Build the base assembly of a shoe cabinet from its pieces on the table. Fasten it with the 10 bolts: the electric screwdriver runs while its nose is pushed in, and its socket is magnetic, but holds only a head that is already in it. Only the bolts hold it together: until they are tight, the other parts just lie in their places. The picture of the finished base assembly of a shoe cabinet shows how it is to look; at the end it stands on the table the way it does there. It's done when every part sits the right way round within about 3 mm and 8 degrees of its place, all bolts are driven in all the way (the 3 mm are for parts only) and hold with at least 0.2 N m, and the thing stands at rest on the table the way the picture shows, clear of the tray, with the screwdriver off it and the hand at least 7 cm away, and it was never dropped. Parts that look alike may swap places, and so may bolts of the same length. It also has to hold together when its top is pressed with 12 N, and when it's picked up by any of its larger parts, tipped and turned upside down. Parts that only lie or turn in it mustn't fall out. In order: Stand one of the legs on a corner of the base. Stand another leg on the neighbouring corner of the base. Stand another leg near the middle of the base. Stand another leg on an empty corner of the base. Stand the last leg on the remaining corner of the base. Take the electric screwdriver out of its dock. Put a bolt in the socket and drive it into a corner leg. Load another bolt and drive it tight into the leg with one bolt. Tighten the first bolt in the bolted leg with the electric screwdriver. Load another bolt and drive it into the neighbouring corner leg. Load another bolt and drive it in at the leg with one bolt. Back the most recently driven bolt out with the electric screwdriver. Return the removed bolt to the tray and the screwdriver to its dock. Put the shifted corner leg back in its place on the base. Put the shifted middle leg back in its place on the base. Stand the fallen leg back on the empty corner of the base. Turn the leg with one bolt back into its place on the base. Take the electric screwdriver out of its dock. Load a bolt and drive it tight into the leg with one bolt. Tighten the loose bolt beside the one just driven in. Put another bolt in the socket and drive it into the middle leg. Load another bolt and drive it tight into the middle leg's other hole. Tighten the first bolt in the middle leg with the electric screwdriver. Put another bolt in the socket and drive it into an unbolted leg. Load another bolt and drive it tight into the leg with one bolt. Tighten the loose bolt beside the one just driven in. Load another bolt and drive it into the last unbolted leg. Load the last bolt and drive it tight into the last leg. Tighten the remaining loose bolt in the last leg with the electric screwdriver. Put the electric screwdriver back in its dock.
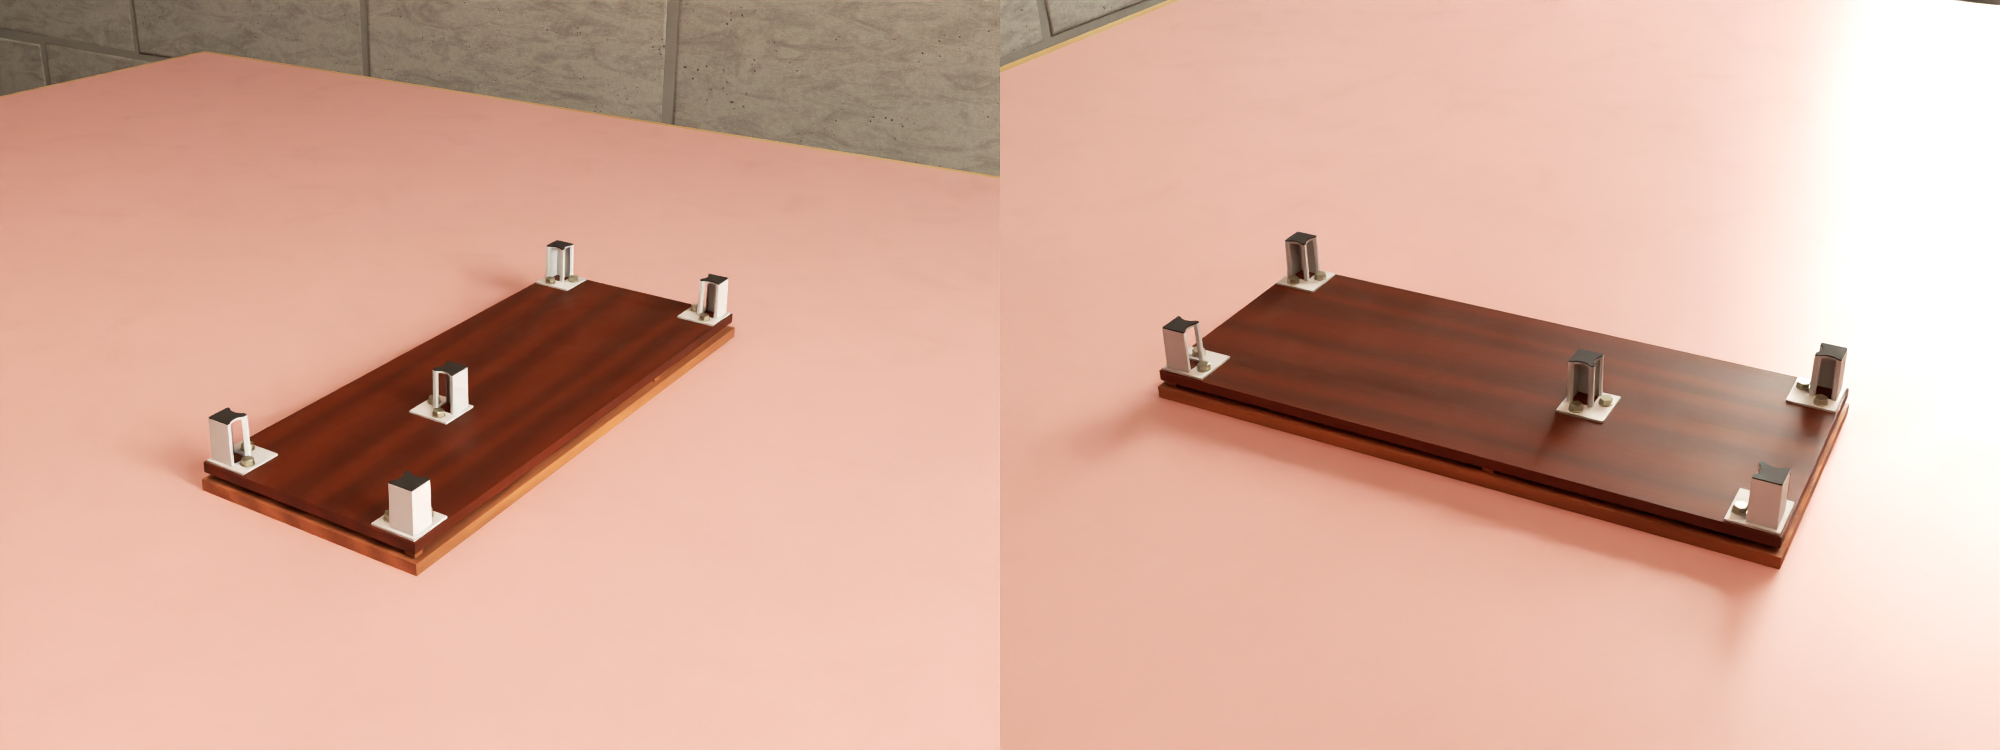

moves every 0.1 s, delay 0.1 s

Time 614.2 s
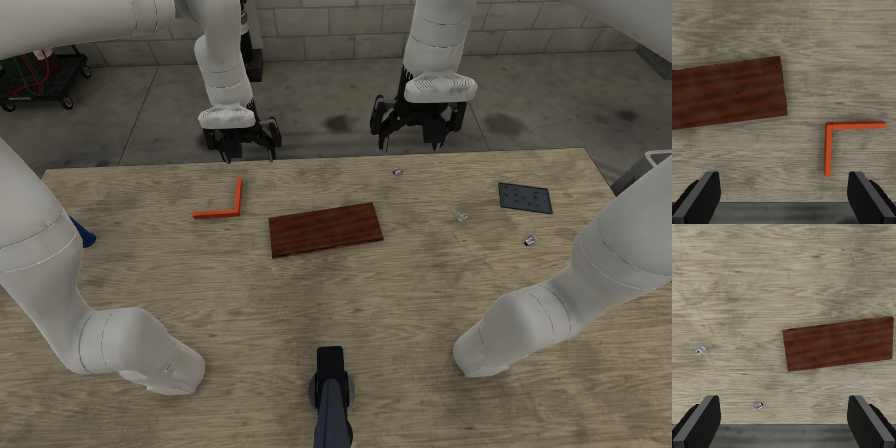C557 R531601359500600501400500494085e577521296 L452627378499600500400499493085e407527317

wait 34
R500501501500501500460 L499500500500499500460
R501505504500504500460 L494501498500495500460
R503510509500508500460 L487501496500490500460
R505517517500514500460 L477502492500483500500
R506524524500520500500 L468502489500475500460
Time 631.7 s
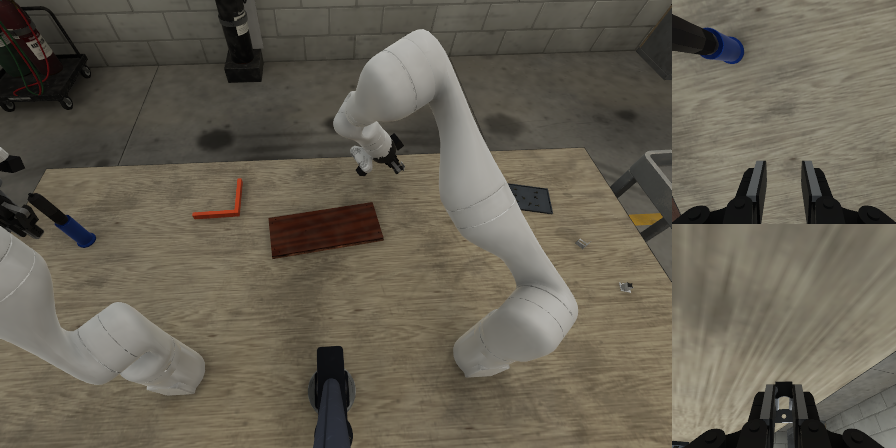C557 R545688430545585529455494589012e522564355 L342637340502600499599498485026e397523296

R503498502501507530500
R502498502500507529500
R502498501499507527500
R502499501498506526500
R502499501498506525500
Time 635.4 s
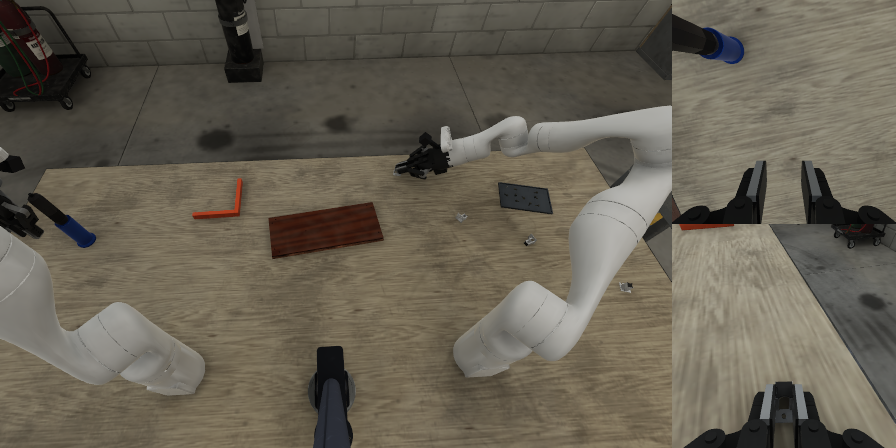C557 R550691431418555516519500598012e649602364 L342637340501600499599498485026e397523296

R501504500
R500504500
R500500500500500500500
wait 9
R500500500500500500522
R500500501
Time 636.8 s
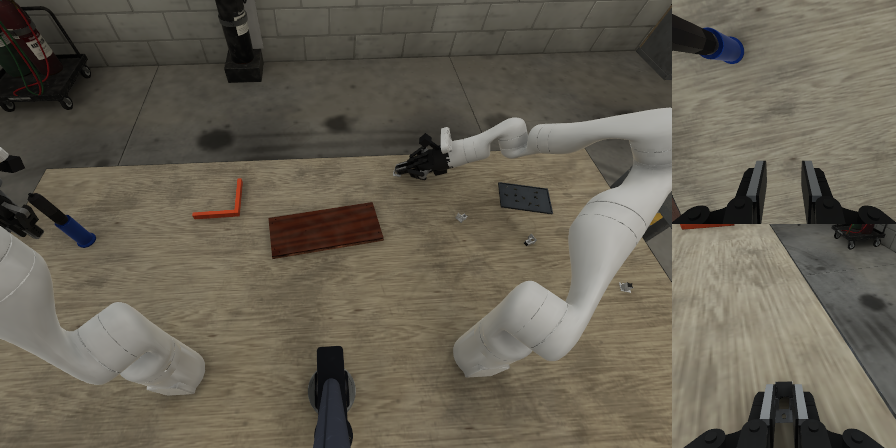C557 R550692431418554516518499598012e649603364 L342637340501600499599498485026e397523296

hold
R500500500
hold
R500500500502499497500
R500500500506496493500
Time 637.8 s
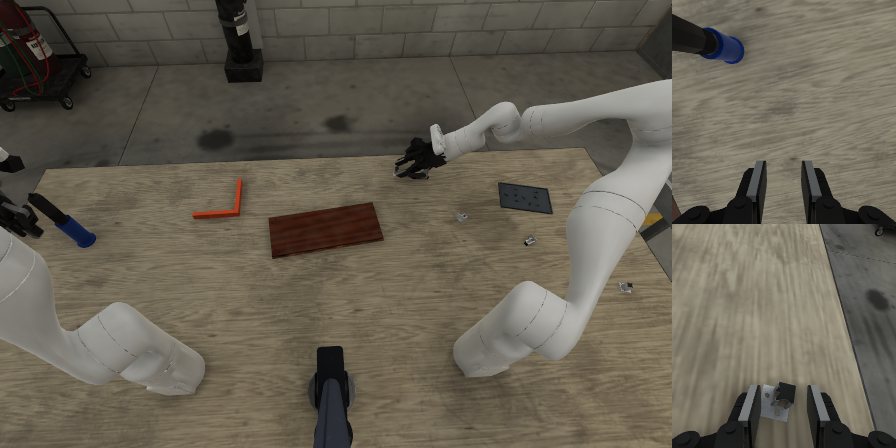C557 R548692431435575512485472595034e631581369 L342637340501600499599499485026e397523296

R501500501517464469500
R500500500513462470500
R497499501510460470500
R497499501506462473500
R497499501502467476500
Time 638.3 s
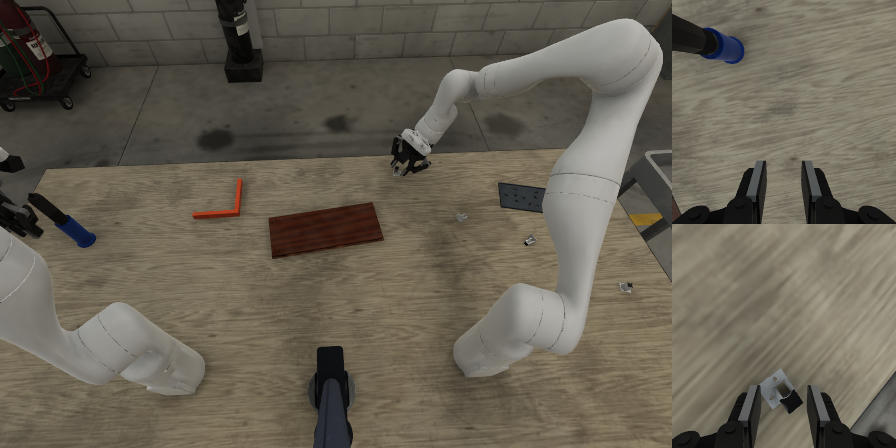C557 R548692431473596505422475557034e604568374 L342637340501600499599499485026e397523296

R499500500500475482500
R497499499499482488500
R501501499499491493500
R498501498499497497500
hold
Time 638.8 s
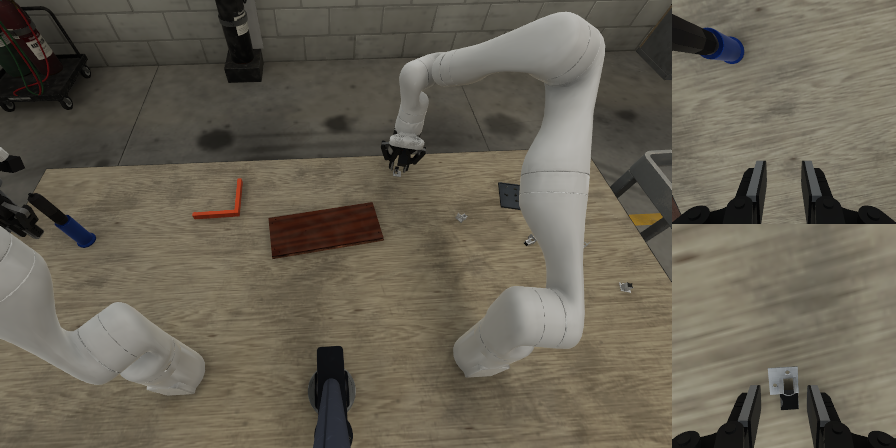C557 R547691431500600501402499519034e587568378 L342637340501600499599499485026e397523296

hold
hold
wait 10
R500501500500499500500
R499504500500497500500
R498507500500495500500
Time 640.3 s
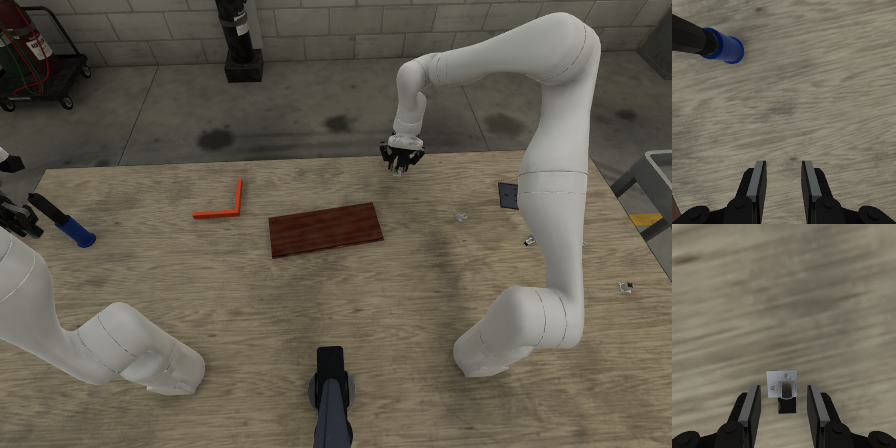C557 R547692431501600500402500517034e586568378 L342637340501600499599498485026e397523296

hold
hold
R500499500500500500466
hold
hold
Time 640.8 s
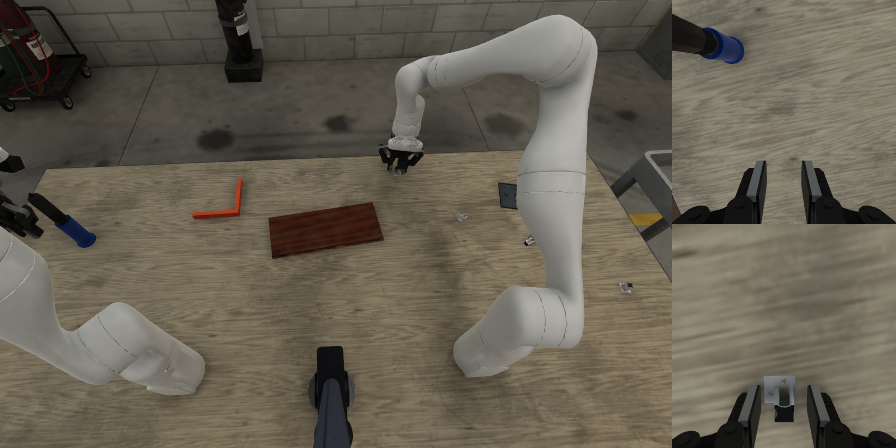C557 R547693431501600500401501514034e586569379 L342637340501600499599498485026e397523296

hold
hold
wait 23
R500497500
R500494500
R500488501
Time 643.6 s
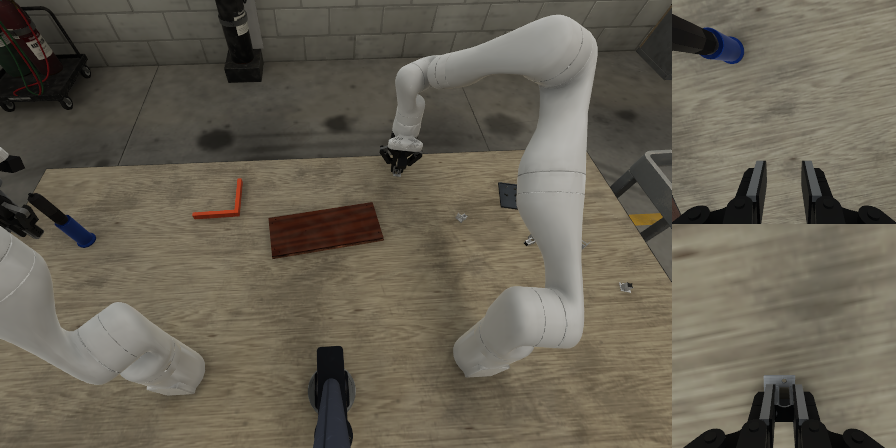C557 R547693431501600500401501514012e586569379 L342637340501600499599498485026e397523296

R500483501
R499480500500502500500
R498480497500505500500
R495484492500509500500
R491488486500512500500
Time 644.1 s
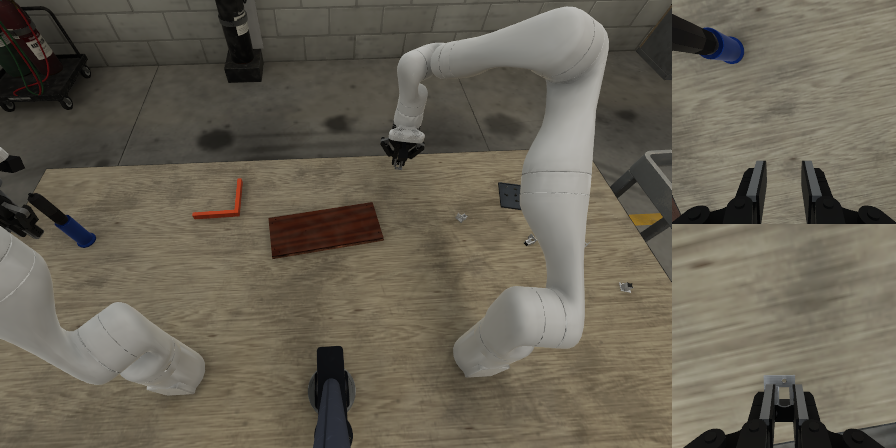C557 R546684430500600501401500517012e586564375 L342637340501600499599498485026e397523296

R488494482500516500500
R487498481500520500500
R486500479500521500500
R485499478500521500500
R485498477500522500500
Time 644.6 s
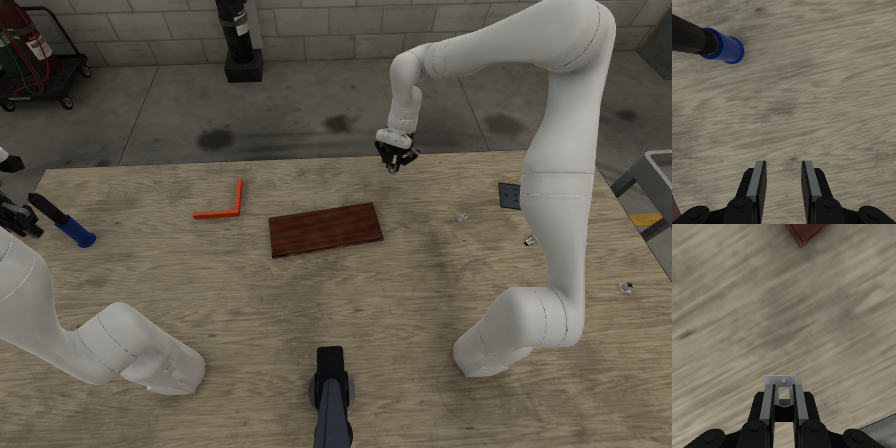C557 R540681421501600500412500547012e580557370 L342637340501600499599498485026e397523296

R485499477500522500500
R486499478500522500500
R486499478500522500500
R486500478500522500500
R485500477500522500500e479489486
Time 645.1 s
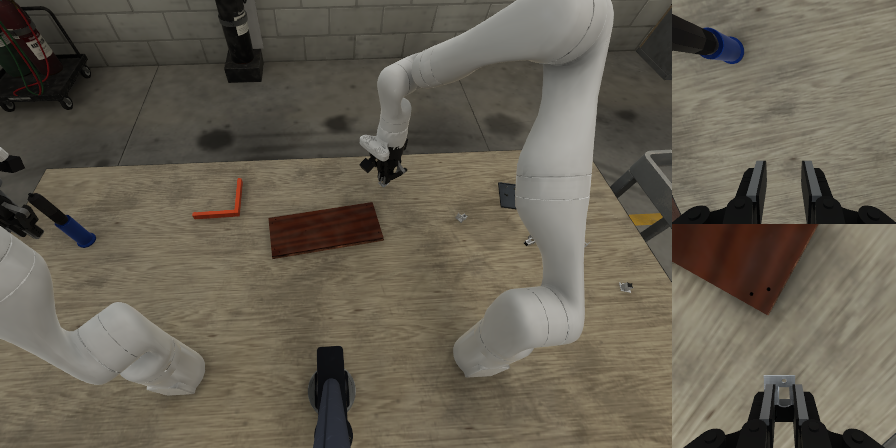C557 R532681408501600500441501581012e569549362 L342637340501600499599498485026e397523296

R485501479500522500500
R486502481500521501500
R489504483500518500500
R491505486500513500500
R494506491500508500500
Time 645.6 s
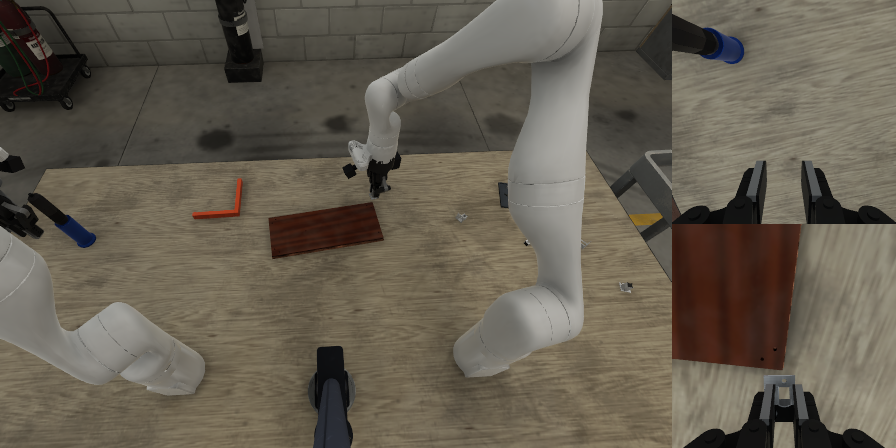C557 R525682399501600500473500596012e561546357 L342637340501600499599498485026e397523296

R498506496500504500500
R499504498500502500500
hold
R500500500
hold
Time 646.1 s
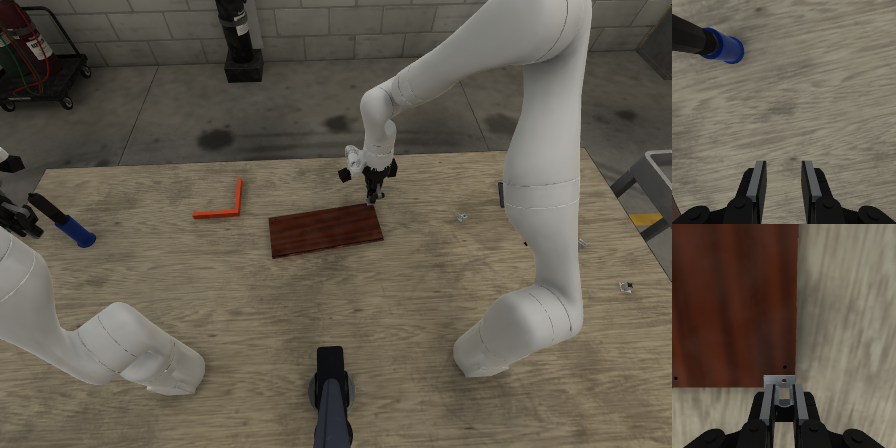C557 R523684396501600500481500598012e558546356 L342637340501600499599498485026e397523296

hold
hold
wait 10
R500502500
R500504500
R499508500
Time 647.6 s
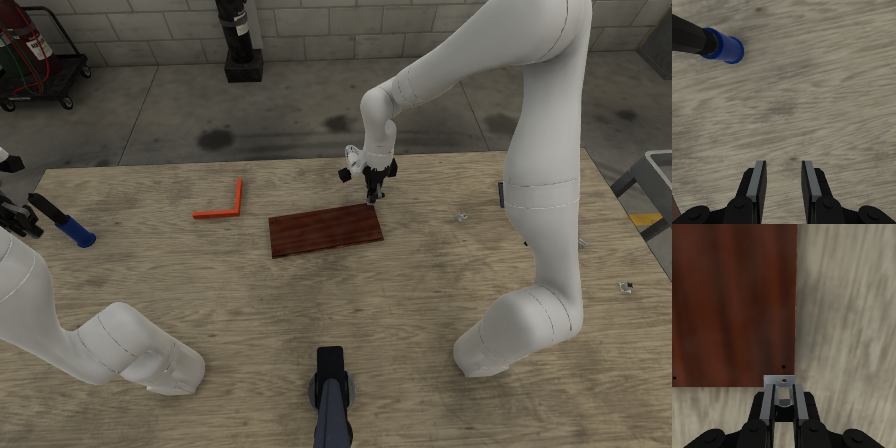C557 R523685397501600500481500598012e559546356 L342637340501600499599498485026e397523296

R498510500500501500500
R499510500
R500507501
R500504500
hold
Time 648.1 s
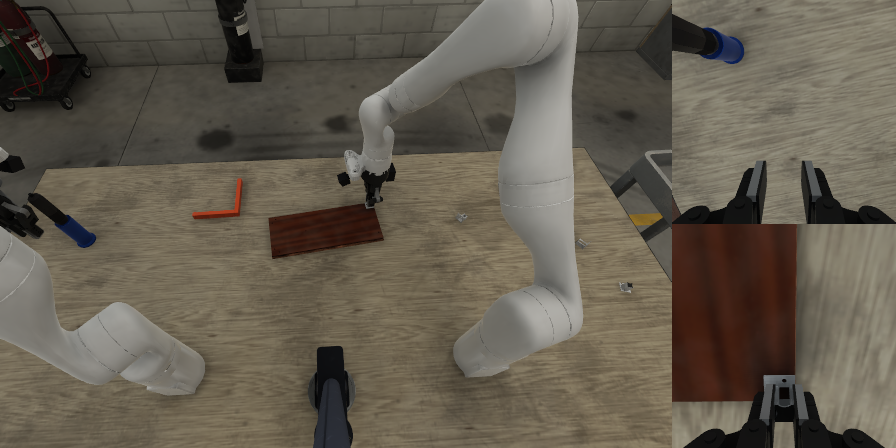C557 R523689397501600500482501598012e557549359 L342637340501600499599498485026e397523296

hold
hold
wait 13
R500501500
hold
hold
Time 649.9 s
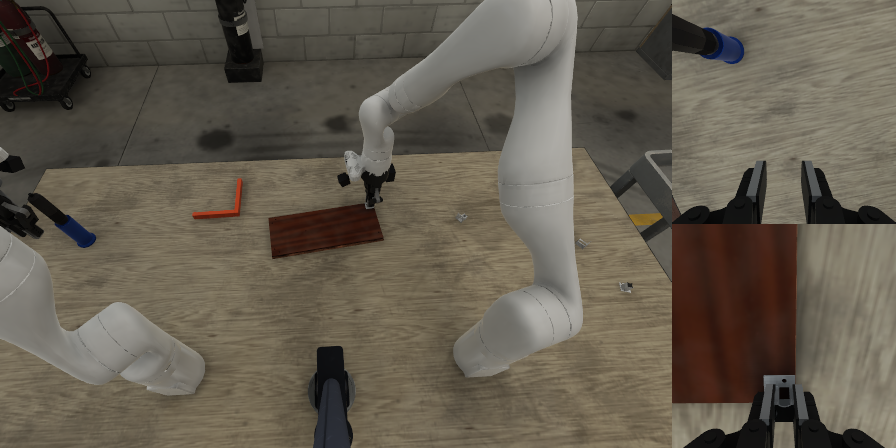C557 R523689397501600500482500598012e557549359 L342637340501600499599498485026e397523296

R500501500
hold
R501501500
R500501500500500500515
R500501500500500500512
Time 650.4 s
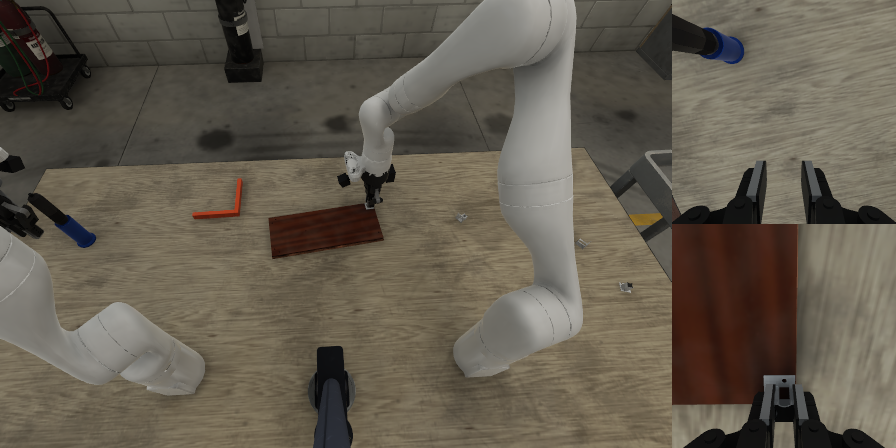C557 R523690397501600500482500598012e557549359 L342637340501600499599498485026e397523296

hold
hold
hold
hold
hold
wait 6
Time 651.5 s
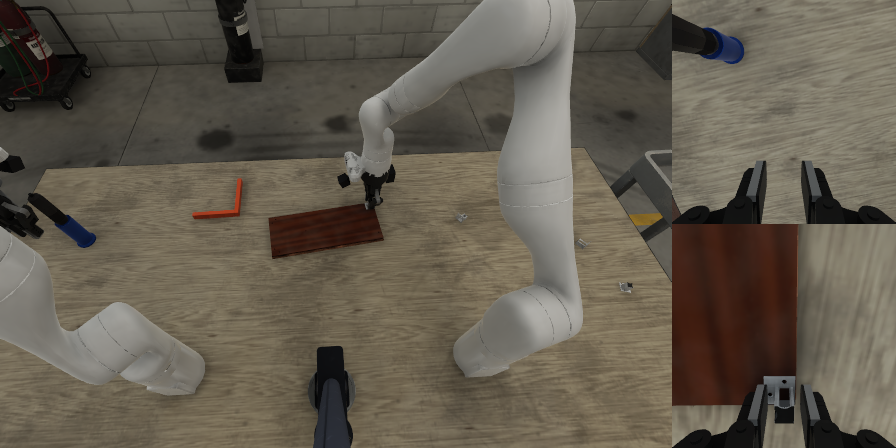C557 R523690397501600500482500598024e557549359 L342637340501600499599498485026e397523296

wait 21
R501498500
R501495500
R501490500
R500486500
R504482500500502500505
R511481498500505500500
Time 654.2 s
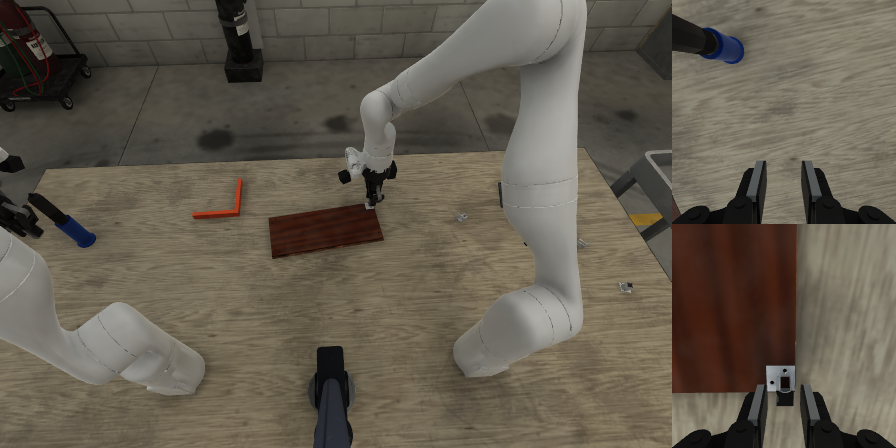C557 R523685397501600500482500598024e558547357 L342637340501600499599498485026e397523296

R522484496500510500500
R533488494499514500496
R543492492499517500500
R549496492500520500500
R552497491500521500500
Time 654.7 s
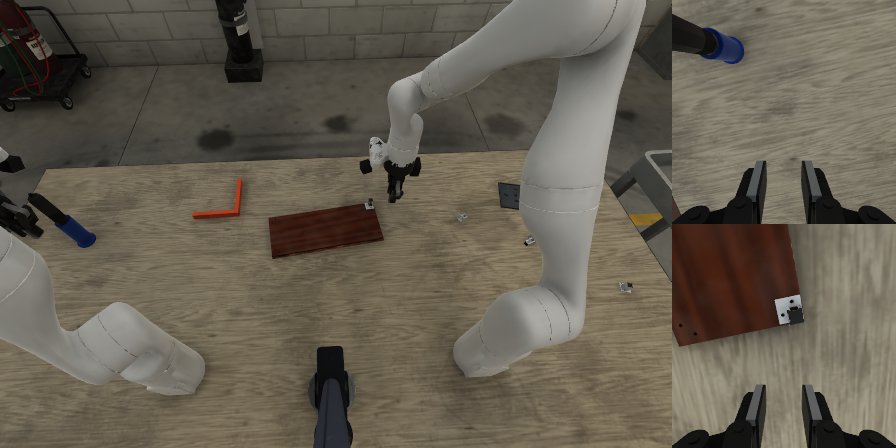C557 R539678394501600499506501600026e566540350 L342637340502600499599498485026e397523296

R554496491500522500500
R553496491500522500500
R552495491500521500500
R552496491500521500500
R553496491500522500500
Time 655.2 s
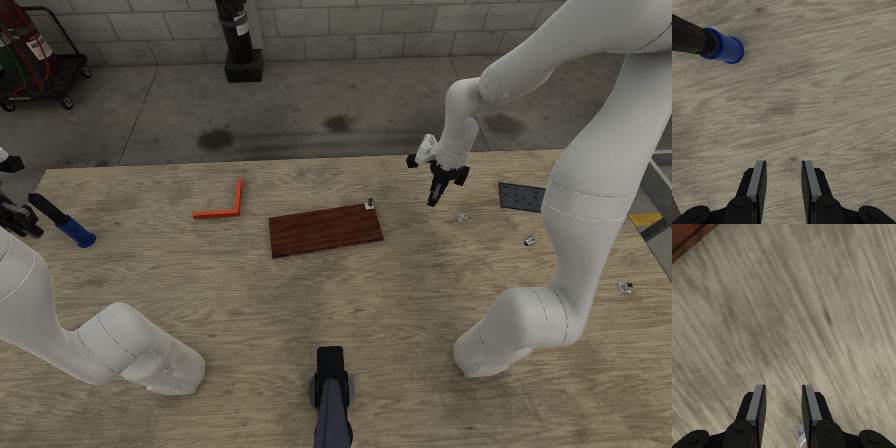C557 R568676389500600500544500590026e578534342 L342637340502600499599498485026e397523296

R550497491499520500500
R543497493500517500500
R533497495500514500500
R524497497500510500500
R514499499500505499500
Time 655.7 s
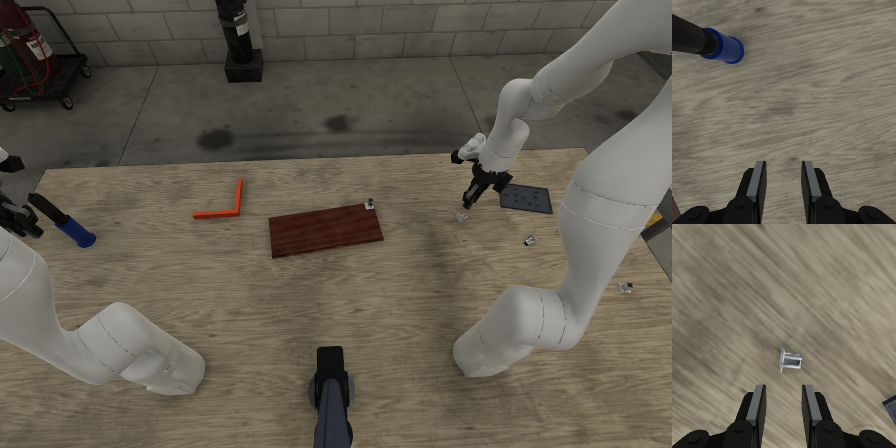C557 R590674385499600500571501571026e587532337 L342637340502600499599498485026e397523296

hold
hold
hold
R500500500
hold
hold
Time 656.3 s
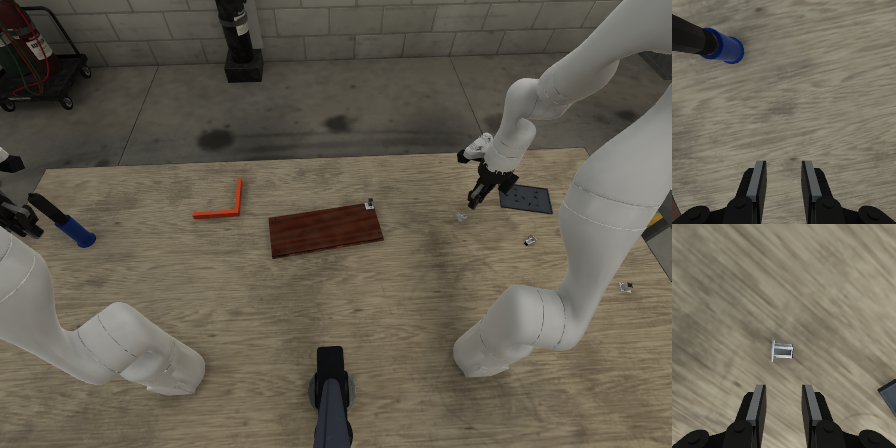C557 R593674385500600500572500569026e588532336 L342637340501600499599498485026e397523296

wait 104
R500500500500500501503 L500500501500500500525
R500501500499499501503 L497499505500498500500
R500502500498497502503 L492497511500495500500
R500503501497493505496 L487494519500491500500
R501504501496490507500e516508511 L483492528500488500500
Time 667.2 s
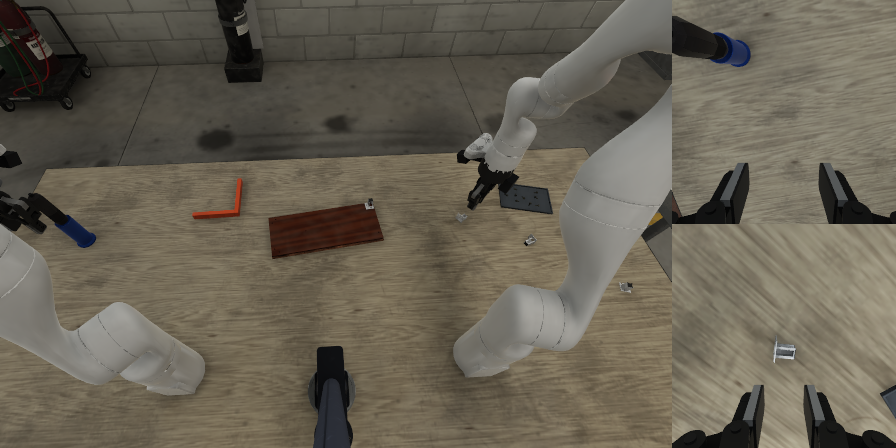C557 R592675385498600498570503571029e589533337 L340636343501600500599499490051e396524297

R500505502494486509500 L477490536500484500500
R500506502494483511500 L473489540500482500500
R502507502494482513500 L473489539500483500500
R502508502494482514500 L478491535500485500500
R501508503495482516500 L484493525500489500500
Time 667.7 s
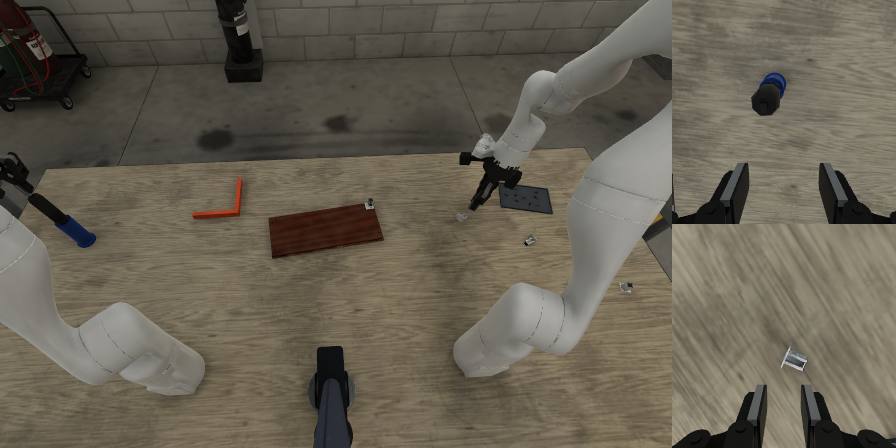C557 R593678386480596483541524588025e605542347 L326630364501600500598499522051e384530314

R501508503496481517500 L490495517500493500500
R502509503497480518500 L494497509
R501509503497480520500
R501509503498480521500
R501509503499480523500
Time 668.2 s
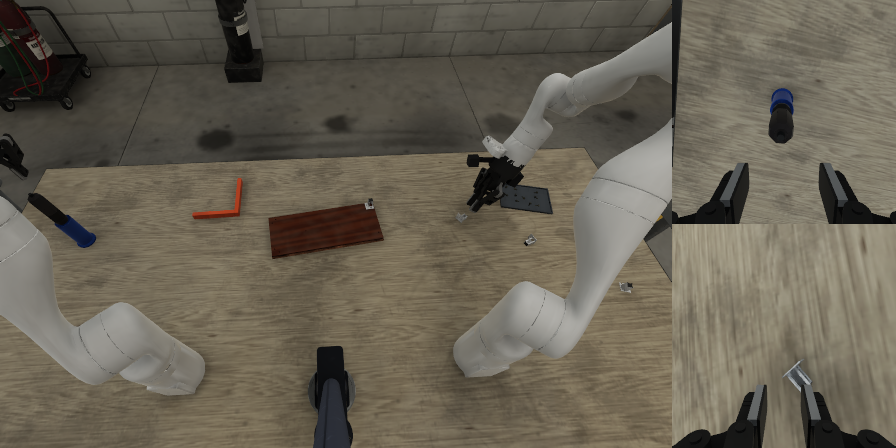C557 R593682387460586469501535594025e621555355 L324629369501600500596499528051e381532318

R501509503500481524500
R502510502500482525500
R501510503502482526500
R501510503503483527500
R501509503503486526500
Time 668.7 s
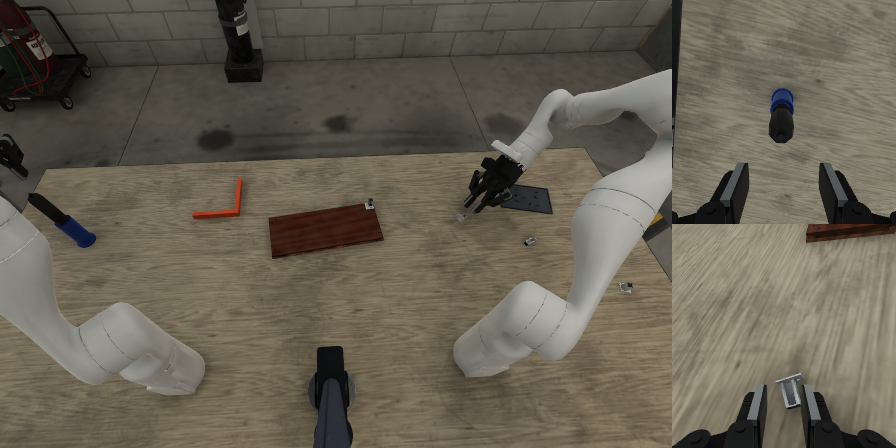C557 R594686389440565453456522587025e639582364 L324629369501600500596499528051e381532318

R501508502503488523500
R502506501503492517500
R501504501502495511500
R500502501501498506500
R499501500500499502500
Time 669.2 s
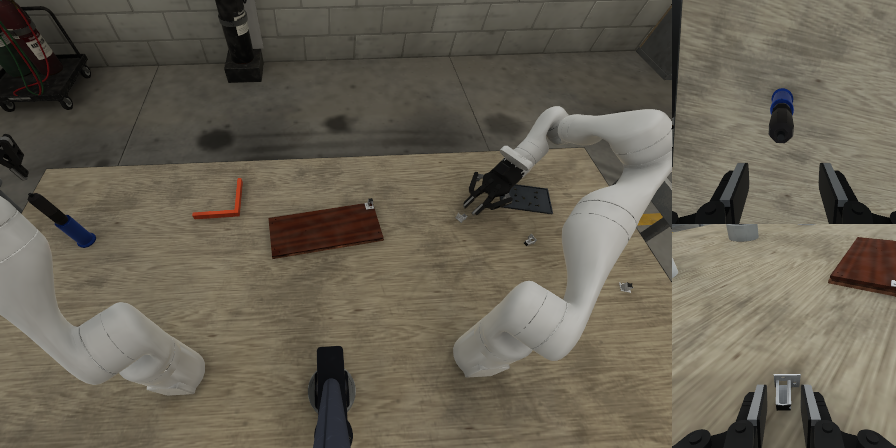C557 R595689390430546446439499579025e646608368 L324629369501600500596499528051e381532318

hold
hold
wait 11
R499501500
R499502499
R498503498
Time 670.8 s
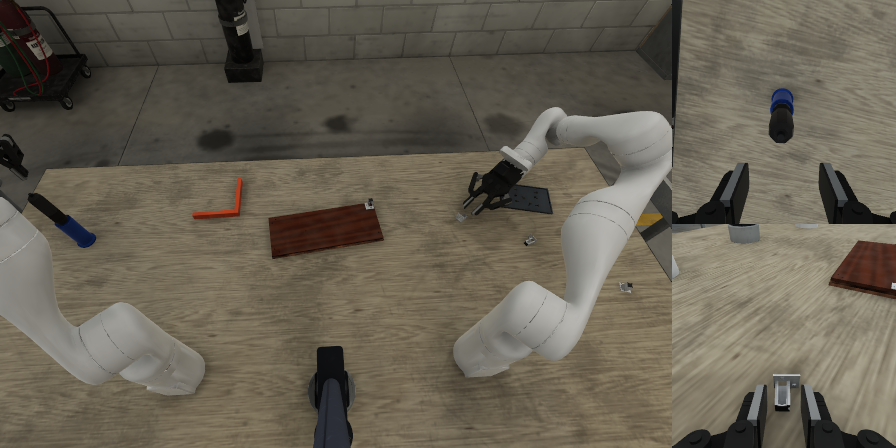C557 R595689390430546446439499579025e646608369 L324629369501600500596499528051e381532318

R497505497
R496507497
R496508496
R496506497
R497504498
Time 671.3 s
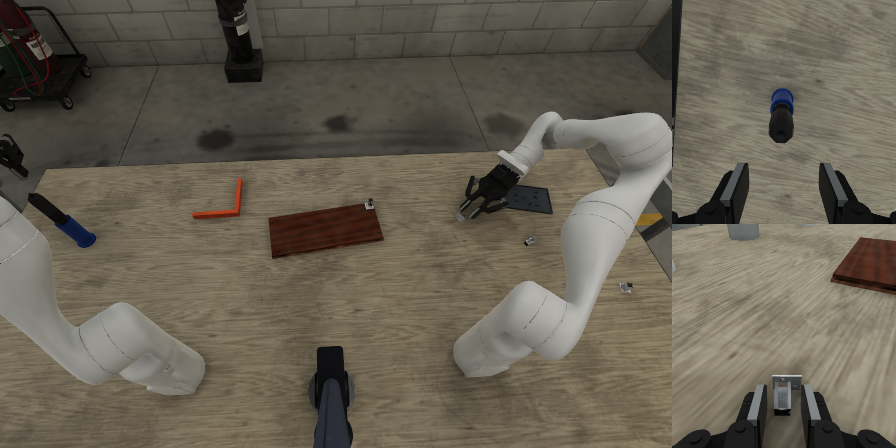C557 R593692388430546446438499579025e646609369 L324629369501600500596499528051e381532318

R498503499
hold
hold
R500500500500500500475
hold
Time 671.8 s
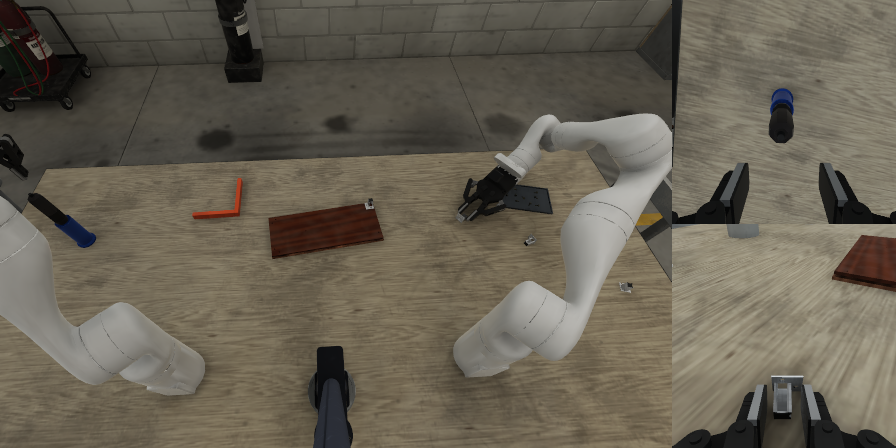C557 R592693388430546446439499579025e646609369 L324629369501600500596499528051e381532318

hold
hold
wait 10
R500498500
R500495500
R500491500500500499500
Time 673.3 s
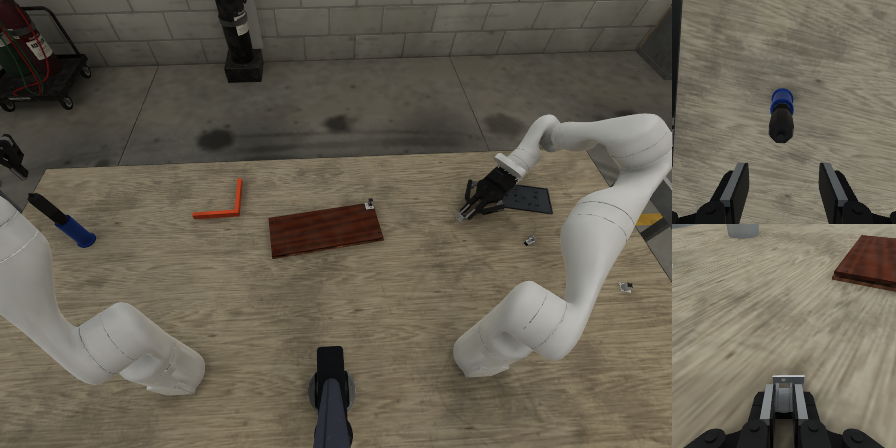C557 R592693388430546446439499579012e646609368 L324629369501600500596499528051e381532318

R499488501500500498500
R494488502501501493500
R489489502502501487500
R484492503503502481500
R480496504504503475500
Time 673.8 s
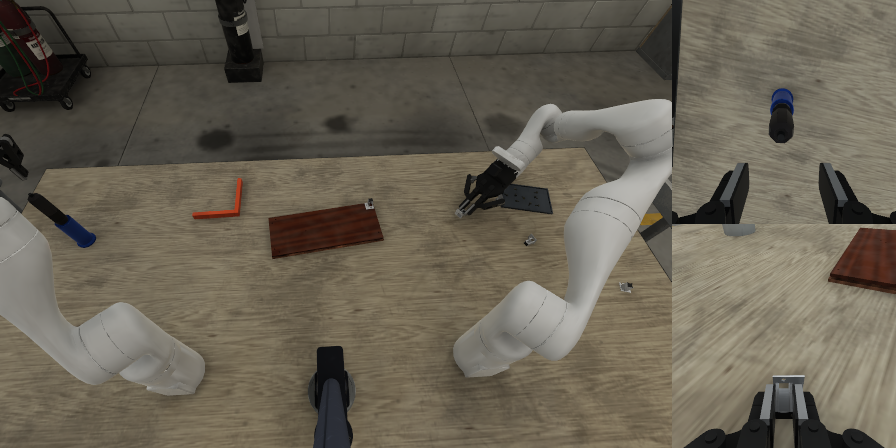C557 R590688388434553447440505580012e643598368 L324629369501600500596499528051e381532318

R477498505505504472500
R477499506507505471500
R478499505507506472500
R477498505507506474500
R479498505508506476500
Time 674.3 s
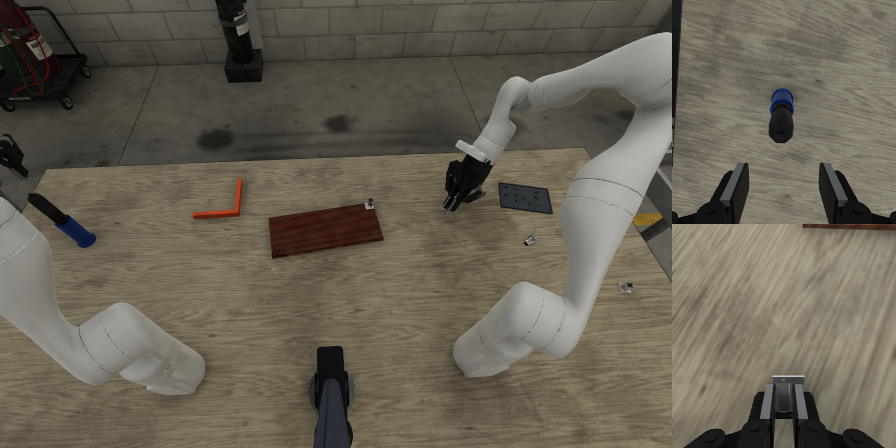C557 R578687391464583457454525585012e620569368 L324629369501600500596499528051e381532318

R481499505508505478500
R481499504507505480500
R481498503507505481500
R482498503508505481500
R483499503508505482500e442487492
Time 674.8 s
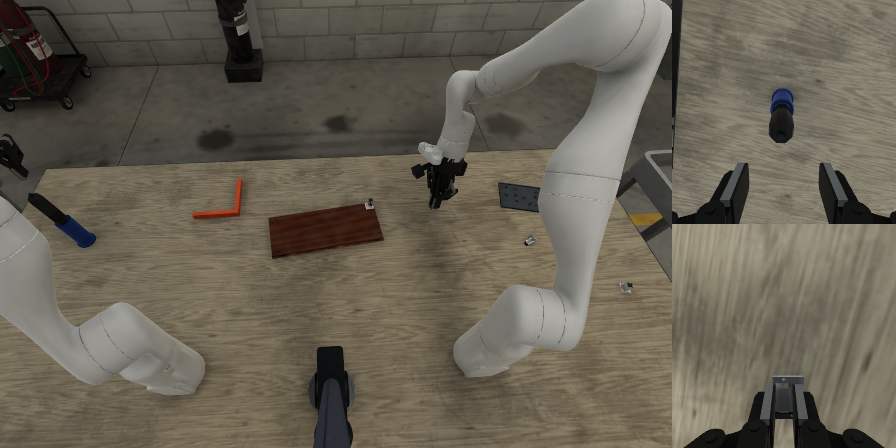C557 R568687393496595470474528592012e591554366 L324629369501600500596499528051e381532318

R483500503508505483500
R483499503508504483500
R483499503509504483500
R483498503509505483500
R483498503509505483500
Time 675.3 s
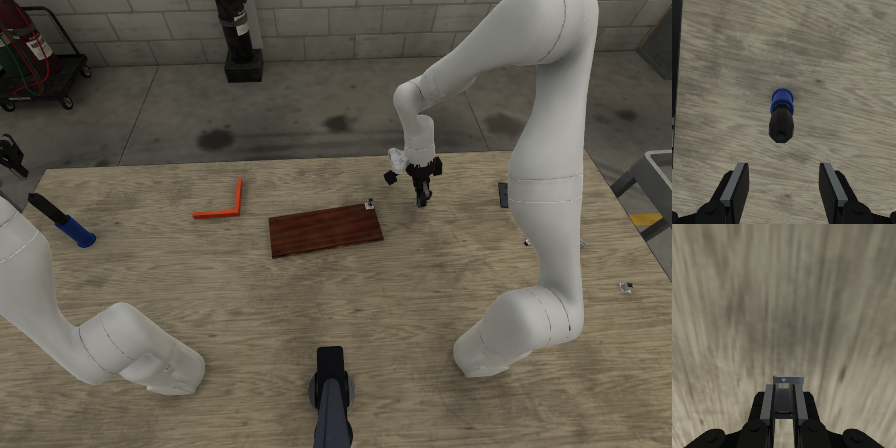C557 R559687395524596483491520598012e562550362 L324629369501600500596499528051e381532318

R482499503509504483500
R484503503509504484500
R488506502508503487500
R492509502506502491500
R495511501503501494500
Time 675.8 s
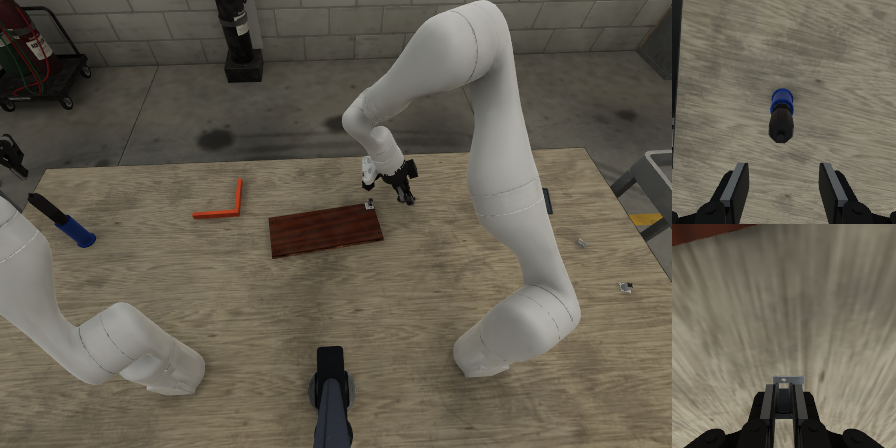C557 R550687396549587495503504600012e537556357 L324629369501600500596499528051e381532318

R498511500501500497500
R499508500
R500504500
hold
hold
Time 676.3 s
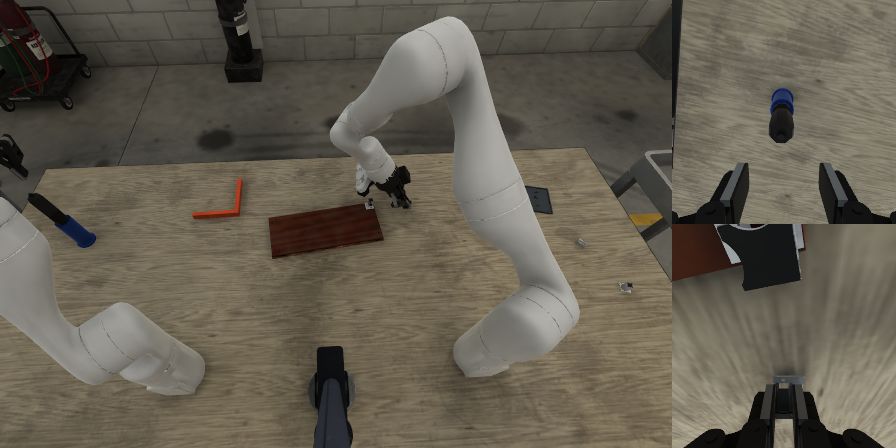C557 R549691397554584497504501600012e530560358 L324629369501600500596499528051e381532318

hold
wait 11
R501501500
R501503500
R501504500
R501504500
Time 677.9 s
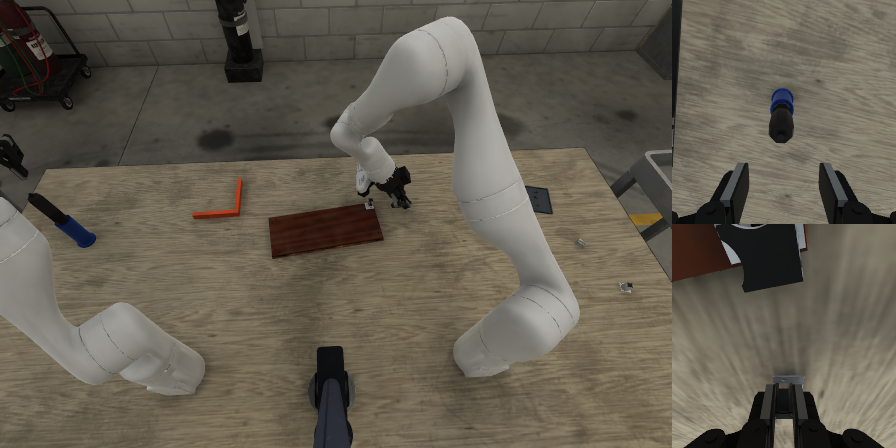C557 R549692397554584497504501600012e530560358 L324629369501600500596499528051e381532318

R500503501
R501504500
hold
R500500500
hold
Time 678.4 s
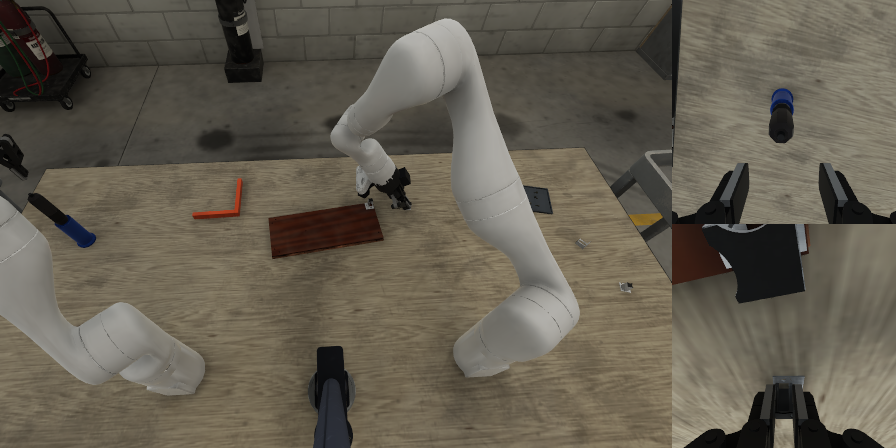C557 R549693397554584497504501600012e530561359 L324629369501600500596499528051e381532318

hold
hold
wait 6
R500500501500500500514
R500500501500500500513
hold
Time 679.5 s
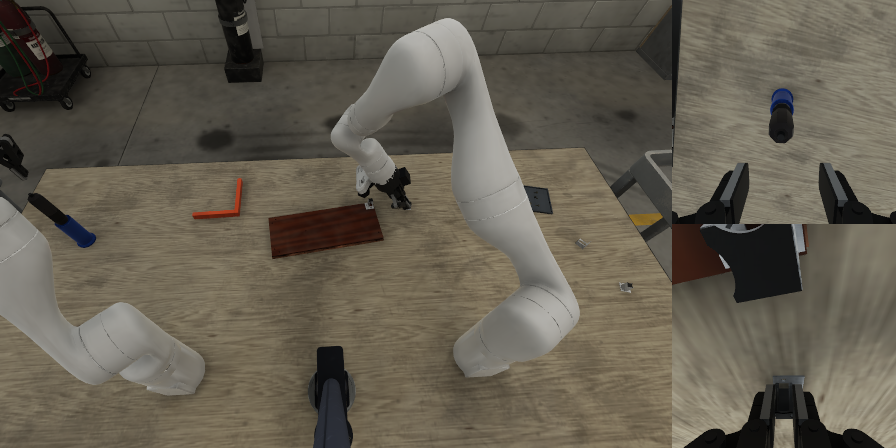C557 R549693397554584497504501600019e530561359 L324629369501600500596499528051e381532318

hold
R501500499500500501500
R501500499500500504500
R502499500501500510500
R503498499501500516500
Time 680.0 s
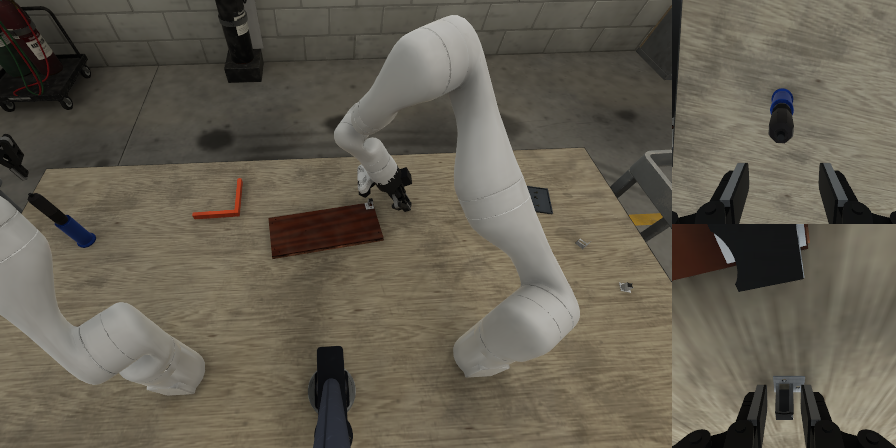C557 R550693397548588497504501600025e534558359 L324629369501600500596499528051e381532318

R504498499501501520500
R504498500500500524500
R504498500500500524500
R503497500501500521500
R501498500501500517500
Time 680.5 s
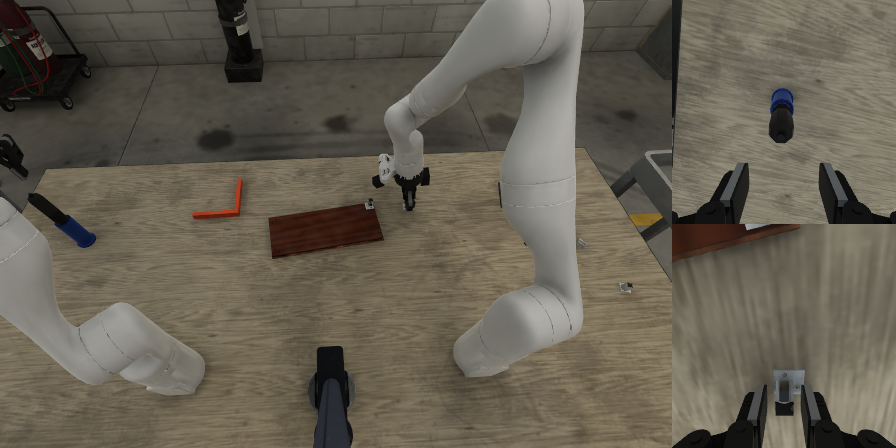C557 R551692397515599498503501600025e558548358 L324629369501600500596499528051e381532318

R502499501501500512500
R501500500500500507500
hold
hold
hold
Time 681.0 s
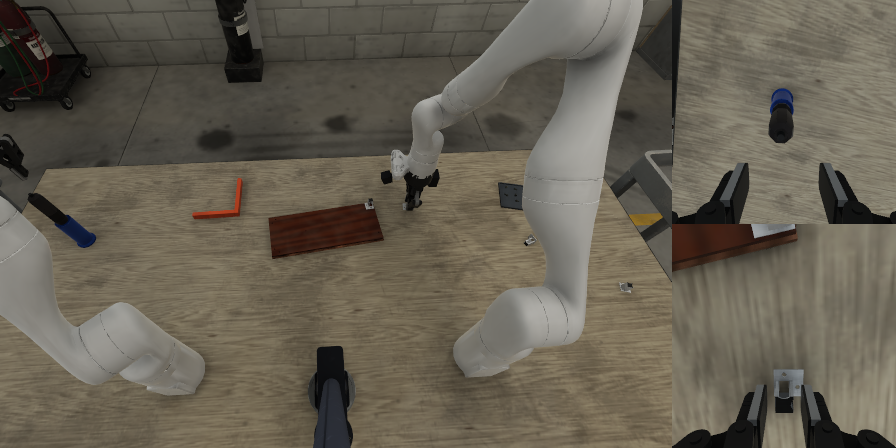C557 R552692397501600500503500600025e573546358 L324629369501600500596499528051e381532318

hold
hold
R500500500
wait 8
R500501500
R500504500
R500506500500499500475
hold
hold
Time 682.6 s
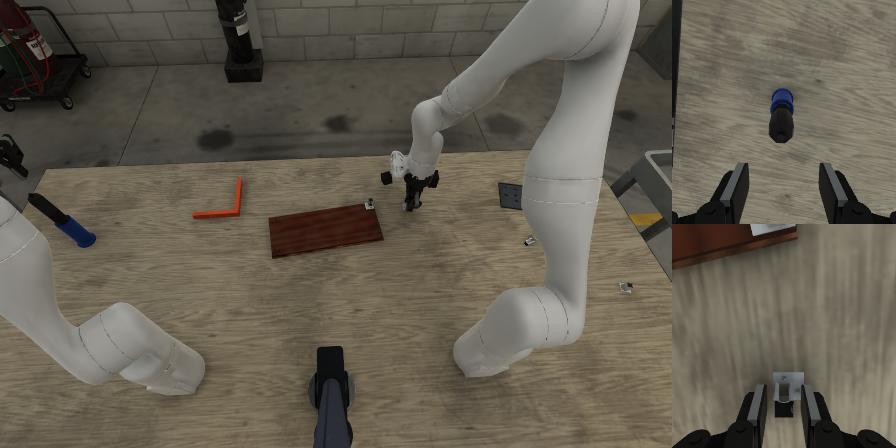C557 R552693397501600499503501600023e573547359 L324629369501600500596499528051e381532318

hold
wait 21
R500498500
R499494500
R499488501
R500483501
